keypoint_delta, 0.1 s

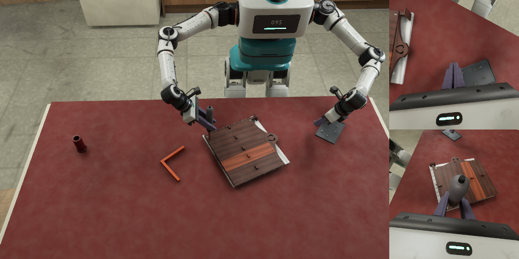R 58 1089 867, 65 76 1, 0 1 -100, 31. L 555 1168 933, -25 92 30, 76 0 65, 2. Base. Camera 1235, -1 79 61, 100 2 0

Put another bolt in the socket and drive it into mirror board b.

R500506500500500469500500531 L497510489455477520456476507 B500500500
